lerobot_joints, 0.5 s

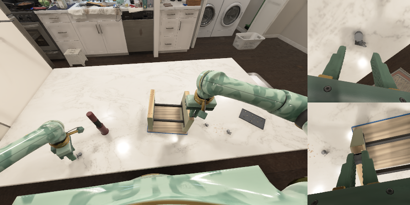R joints 58 53 -68 122 107 -116 -68, 374 -228 219, 1 0 -100, 16 99 0, 12. L joints 17 62 -45 101 86 -98 0, 299 404 53, -19 9 -98, -87 -48 13, 45. Torso joints 410. Base. Camera 117 -8 679, 60 -6 -79, -11 -99 0
{"right_j1.pos": 57.9, "right_j2.pos": 53.0, "right_j3.pos": -67.8, "right_j4.pos": 121.9, "right_j5.pos": 106.5, "right_j6.pos": -115.7, "right_j7.pos": -68.2, "right_grip.pos": 11, "left_j1.pos": 17.4, "left_j2.pos": 61.5, "left_j3.pos": -45.3, "left_j4.pos": 101.0, "left_j5.pos": 86.4, "left_j6.pos": -98.3, "left_j7.pos": 0.0, "left_grip.pos": 41, "t1.pos": 410.2, "forward.pos": 0.0, "left.pos": 0.0, "turn_left.pos": 0.0}

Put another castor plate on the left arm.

{"right_j1.pos": 56.5, "right_j2.pos": 52.7, "right_j3.pos": -67.9, "right_j4.pos": 121.0, "right_j5.pos": 105.0, "right_j6.pos": -114.6, "right_j7.pos": -68.8, "right_grip.pos": 0, "left_j1.pos": 17.4, "left_j2.pos": 61.6, "left_j3.pos": -45.3, "left_j4.pos": 101.1, "left_j5.pos": 86.4, "left_j6.pos": -98.3, "left_j7.pos": 0.0, "left_grip.pos": 41, "t1.pos": 410.1, "forward.pos": 0.0, "left.pos": 0.0, "turn_left.pos": 0.0}
